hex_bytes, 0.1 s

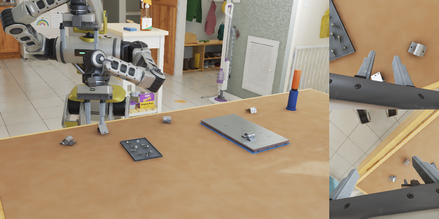R -313 231 1325, 0 100 0, 100 0 1, 110. L -217 443 1096, 3 97 -25, -99 7 13, 37. Base. Camera 1285, 2 34 94, 100 -4 0

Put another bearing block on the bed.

80080080080080080000084A90483B7B97C4848AAF800800800
